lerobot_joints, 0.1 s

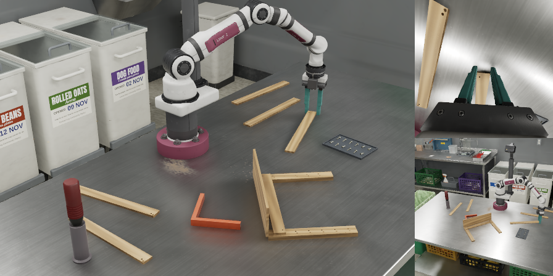R joints -68 60 69 -16 60 121, 189 472 19, -1 -1 -100, 94 34 -1, 31. Camera 1293 -1259 952, -61 65 -45, 74 67 -3
{"j1.pos": -68.1, "j2.pos": 59.9, "j3.pos": 69.0, "j4.pos": -15.9, "j5.pos": 60.1, "j6.pos": 121.5, "grip.pos": 38}

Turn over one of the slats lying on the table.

{"j1.pos": -68.1, "j2.pos": 60.3, "j3.pos": 69.4, "j4.pos": -15.5, "j5.pos": 58.6, "j6.pos": 121.9, "grip.pos": 57}
